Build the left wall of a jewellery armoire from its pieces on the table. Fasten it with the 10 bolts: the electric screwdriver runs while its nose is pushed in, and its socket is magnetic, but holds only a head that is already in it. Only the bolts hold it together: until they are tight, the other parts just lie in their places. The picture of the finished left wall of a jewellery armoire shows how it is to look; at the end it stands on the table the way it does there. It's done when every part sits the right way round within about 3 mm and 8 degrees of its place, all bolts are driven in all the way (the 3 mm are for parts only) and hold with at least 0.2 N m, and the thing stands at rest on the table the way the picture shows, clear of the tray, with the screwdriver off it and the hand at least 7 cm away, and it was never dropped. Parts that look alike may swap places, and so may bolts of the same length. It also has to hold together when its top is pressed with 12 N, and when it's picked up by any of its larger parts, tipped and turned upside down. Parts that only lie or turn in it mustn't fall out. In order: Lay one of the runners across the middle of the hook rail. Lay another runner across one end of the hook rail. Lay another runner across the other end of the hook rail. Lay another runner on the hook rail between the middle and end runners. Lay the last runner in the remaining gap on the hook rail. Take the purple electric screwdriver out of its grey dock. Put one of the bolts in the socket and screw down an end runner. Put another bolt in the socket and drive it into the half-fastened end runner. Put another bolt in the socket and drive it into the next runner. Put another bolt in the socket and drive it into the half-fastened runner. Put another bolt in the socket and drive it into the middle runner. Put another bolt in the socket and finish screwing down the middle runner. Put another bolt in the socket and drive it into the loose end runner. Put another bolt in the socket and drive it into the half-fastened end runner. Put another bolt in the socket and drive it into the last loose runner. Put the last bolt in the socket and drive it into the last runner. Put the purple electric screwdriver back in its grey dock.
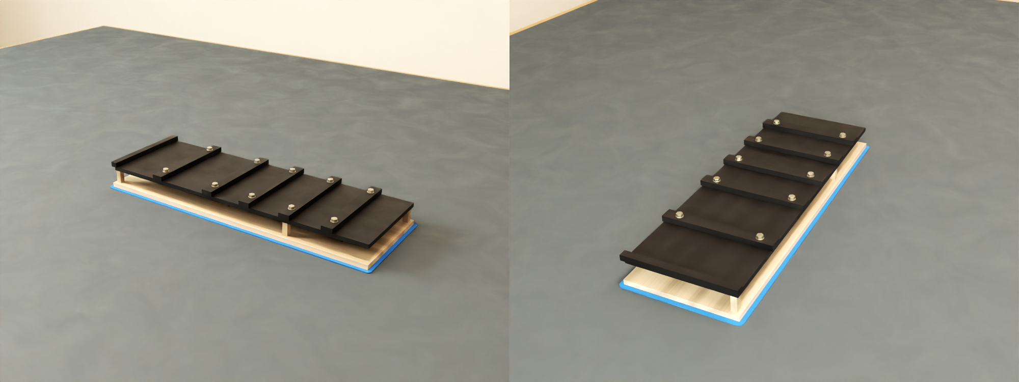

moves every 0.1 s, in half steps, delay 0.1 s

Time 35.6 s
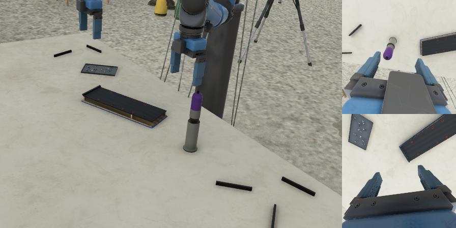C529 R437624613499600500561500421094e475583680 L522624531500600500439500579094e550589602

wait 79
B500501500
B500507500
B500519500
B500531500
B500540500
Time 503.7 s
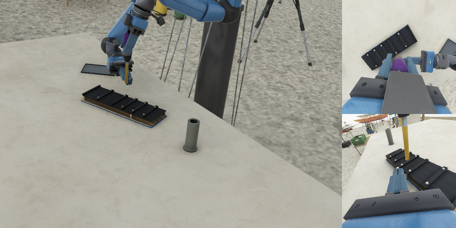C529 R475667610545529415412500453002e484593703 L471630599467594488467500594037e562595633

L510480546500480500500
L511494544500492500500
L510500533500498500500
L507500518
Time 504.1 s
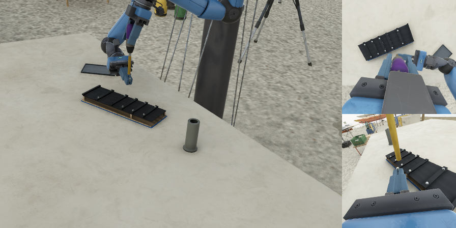C529 R475667610545529415412500453002e484593703 L473626607470594483454501589037e564595634

hold
hold
hold
hold
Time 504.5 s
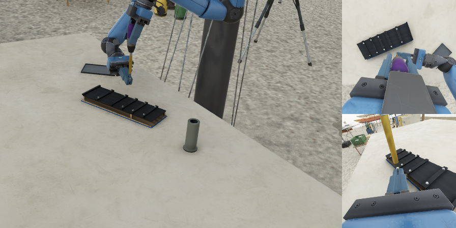C529 R475667610545529415412500453002e484593703 L473626609469594484454501589037e566595634

hold
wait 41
L500500500
L500508500
L502514501
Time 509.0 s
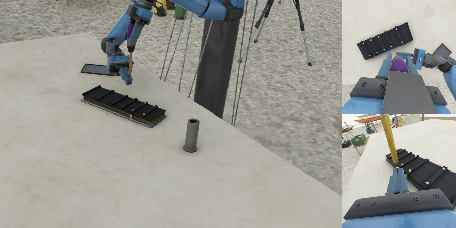C529 R475667610545529415412500453002e484593703 L473626609470594484454501589037e566595634

L502514501
L500512500
L500508500
L502504501
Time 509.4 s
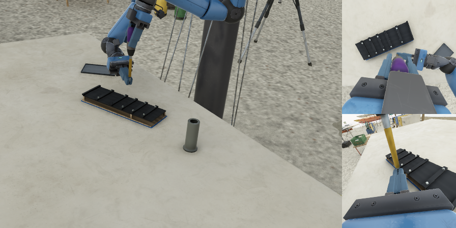C529 R475667610545529415412500453002e484593703 L473630609470594484454501589037e567595634

L502502501
L503500500
L503500500
L503500500
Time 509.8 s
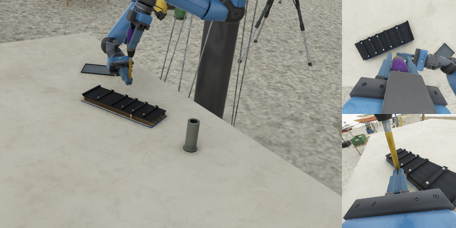C529 R475667610545529415412500453002e484593703 L473631609469594484454500589037e567595634

L501500498
L498498499
hold
L497500500
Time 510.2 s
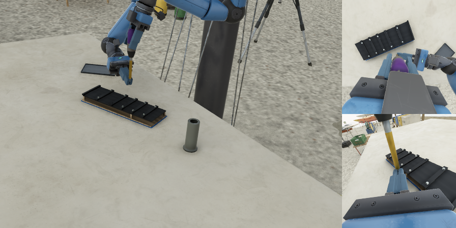C529 R475667610545529415412500453002e484593703 L473631608470594484454501589037e567595634

L498500499
L501498498
hold
hold
